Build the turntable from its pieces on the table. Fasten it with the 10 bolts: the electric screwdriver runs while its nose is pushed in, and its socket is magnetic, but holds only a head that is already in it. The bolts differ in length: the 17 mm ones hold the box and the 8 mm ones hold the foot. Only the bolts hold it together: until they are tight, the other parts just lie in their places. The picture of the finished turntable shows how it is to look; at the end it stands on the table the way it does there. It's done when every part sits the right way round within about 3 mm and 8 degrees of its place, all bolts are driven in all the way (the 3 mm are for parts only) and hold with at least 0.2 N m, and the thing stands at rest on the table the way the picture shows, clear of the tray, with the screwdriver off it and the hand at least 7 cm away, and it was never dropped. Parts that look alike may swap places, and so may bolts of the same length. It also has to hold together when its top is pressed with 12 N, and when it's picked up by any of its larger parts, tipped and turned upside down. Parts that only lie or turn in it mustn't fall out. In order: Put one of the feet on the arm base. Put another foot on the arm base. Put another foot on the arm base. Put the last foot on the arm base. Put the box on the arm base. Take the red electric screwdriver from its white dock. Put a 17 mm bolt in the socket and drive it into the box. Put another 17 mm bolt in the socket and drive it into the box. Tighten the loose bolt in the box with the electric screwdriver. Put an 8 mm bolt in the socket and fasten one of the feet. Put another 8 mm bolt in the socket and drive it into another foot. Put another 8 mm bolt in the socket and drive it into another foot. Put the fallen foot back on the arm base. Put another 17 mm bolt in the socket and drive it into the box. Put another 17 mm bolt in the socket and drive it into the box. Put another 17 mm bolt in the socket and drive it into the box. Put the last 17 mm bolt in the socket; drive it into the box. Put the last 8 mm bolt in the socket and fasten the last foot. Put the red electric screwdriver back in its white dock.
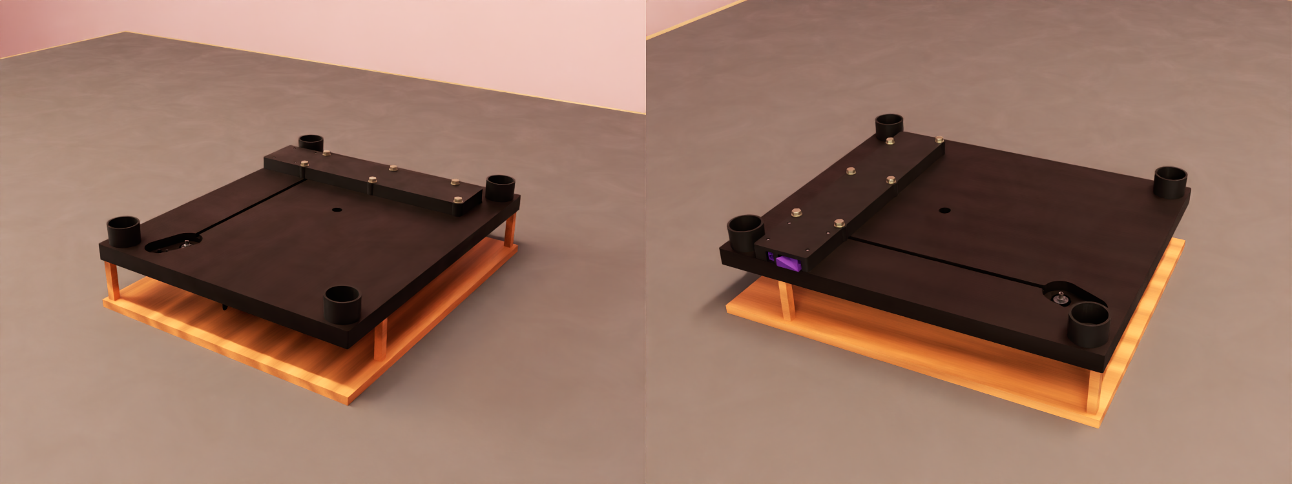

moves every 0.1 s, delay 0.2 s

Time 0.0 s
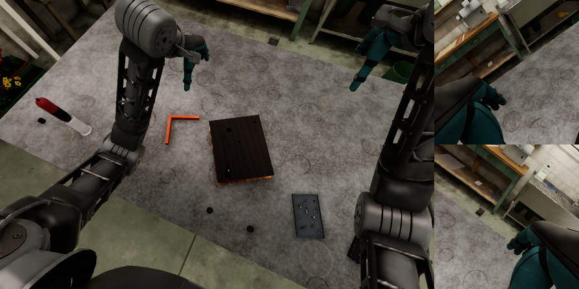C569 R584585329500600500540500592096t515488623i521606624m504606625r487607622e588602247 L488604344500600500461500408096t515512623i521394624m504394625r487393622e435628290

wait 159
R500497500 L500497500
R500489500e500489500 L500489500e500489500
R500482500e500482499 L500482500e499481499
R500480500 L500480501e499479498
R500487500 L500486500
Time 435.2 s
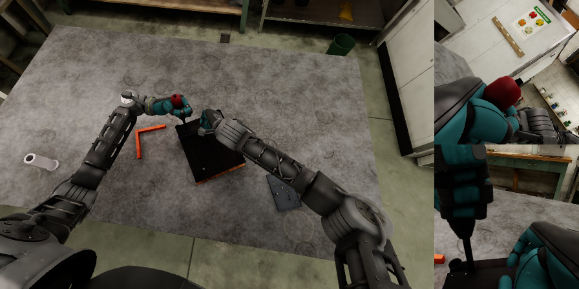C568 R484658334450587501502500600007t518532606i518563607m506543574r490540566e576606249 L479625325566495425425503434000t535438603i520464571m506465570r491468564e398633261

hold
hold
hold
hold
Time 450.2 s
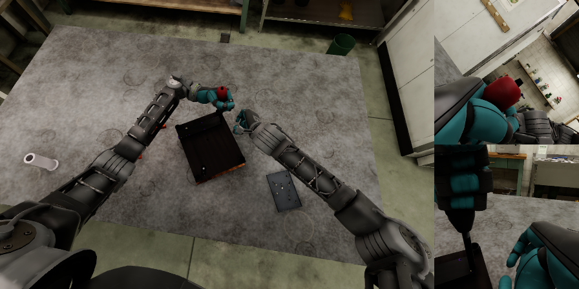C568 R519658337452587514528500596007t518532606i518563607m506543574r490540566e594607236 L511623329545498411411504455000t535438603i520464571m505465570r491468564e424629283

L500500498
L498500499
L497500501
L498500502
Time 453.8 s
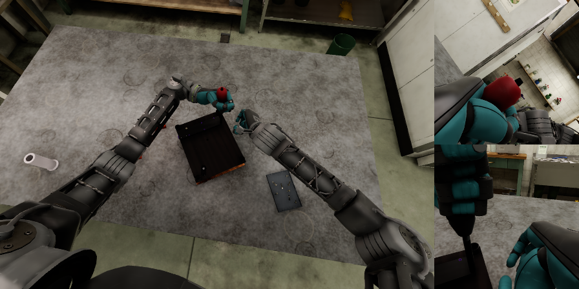C568 R519658337452587514528500596007t518532606i518563607m506543574r490540566e594607236 L511624329545497411411504455000t535438603i520464571m506465570r491468564e424629283

L500502499i501490486
Lm500492488
L500502500499501499500
hold
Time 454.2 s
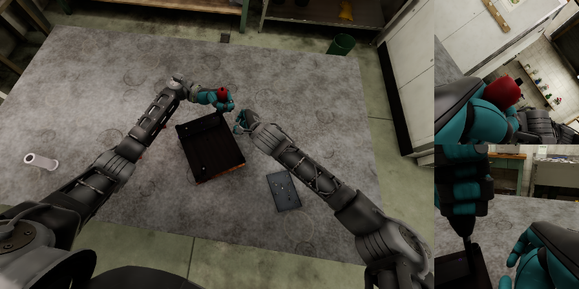C568 R519658337452587514528500596007t518532606i518563607m506543574r490540566e594607236 L511624329545497411411504455000t535438603i520464571m506465570r491468564e424629283

Lm499492488
hold
hold
L500502499500500499500
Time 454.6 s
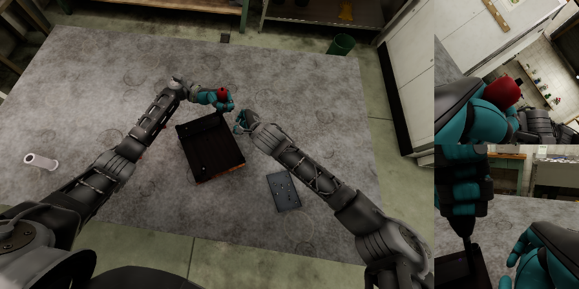C568 R519658337452587514528500596007t518532606i518563607m506543574r490540566e594607236 L511624329544496411411504455000t535438603i520464571m506465570r491468564e424629283

hold
Lm500492487
L500502500
hold
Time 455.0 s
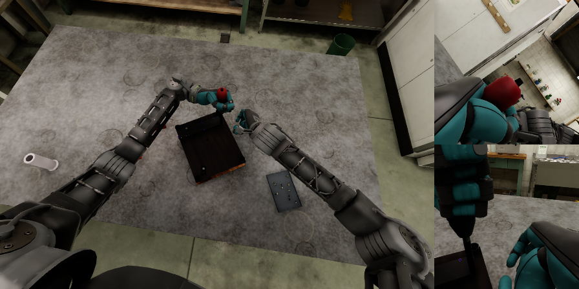C568 R519658337452587514528500596007t518532606i518563607m506543574r490540566e594607236 L511624328545497411411504455000t535438603i520464571m505465570r491468564e424629282

hold
Li502490485
L499502500
hold
L500502500r500490490
hold
L500503499
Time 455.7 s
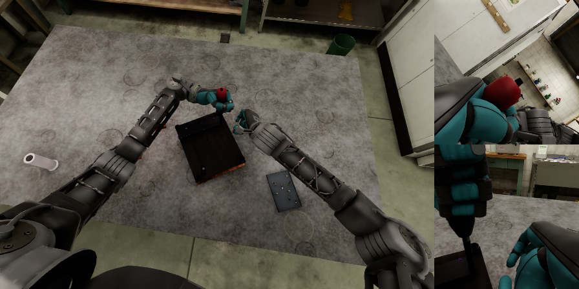C568 R519658337452587514528500596007t518532606i518563607m506543574r490540566e594607236 L511624329545496411411504455000t535438603i520464571m505465570r491468564e424629283

L500503499r499490490
Li501490485
L501503500
hold
hold
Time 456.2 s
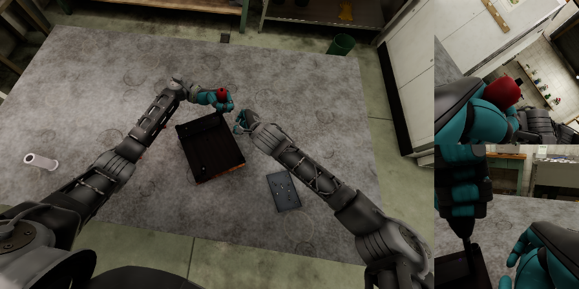C568 R519658337452587514528500596007t518532606i518563607m506543574r490540566e594607236 L511624329545496411411504455000t535438603i520464571m505465570r491468564e424629283

hold
L499503500m500491488
hold
L500503500
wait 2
L500504500
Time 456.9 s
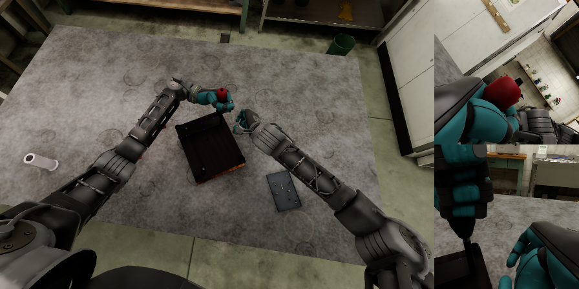C568 R519658337452587514528500596007t518532606i518563607m506543574r490540566e594607236 L511625329545496411411504455000t535438603i520464571m505465570r491469564e424629283

hold
hold
hold
Lr498490491
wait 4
Li502490485
hold
Lr499490490
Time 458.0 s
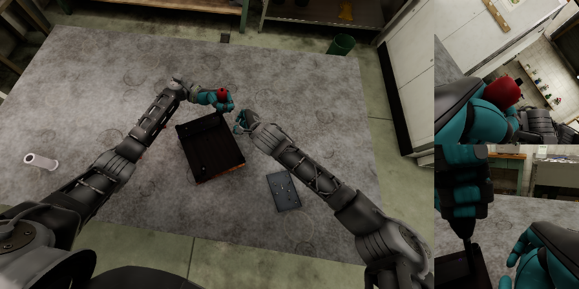C568 R519658337452587514528500596007t518532606i518563607m506543574r490540566e594607236 L511625329545497411411504455000t535438603i520464571m505465570r491469564e424629283

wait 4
Lr500490491
L500502500500500500500
L501499500501498500500
L501495500501497500500i501490485
L501492500501497500500
L501490500501497499500
L501491501
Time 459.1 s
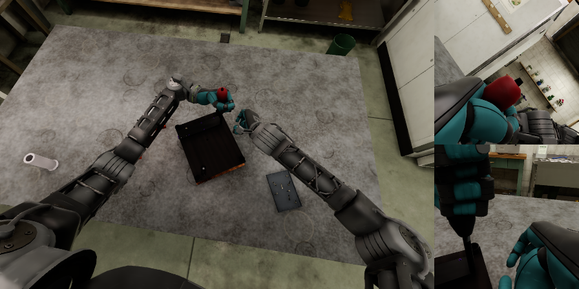C568 R519658337452587514528500596007t518532606i518563607m506543574r490540566e594607236 L511624329547498412412503453000t535438603i520464571m505465570r491468564e423630282

L500497500
Lr499490491
hold
hold
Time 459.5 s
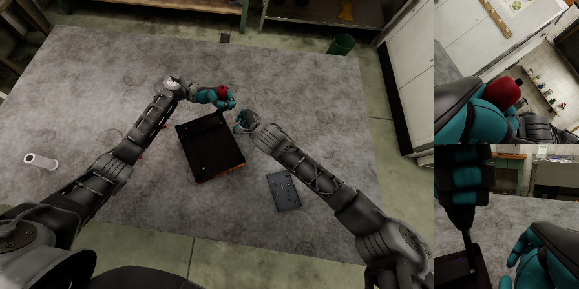C568 R519658337452587514528500596007t518532606i518563607m506543574r490540566e594607236 L512621329549498413413504450000t535438603i520464571m505465570r491468564e422630281

L500499500501500501500m501491488
hold
hold
L500500501
hold
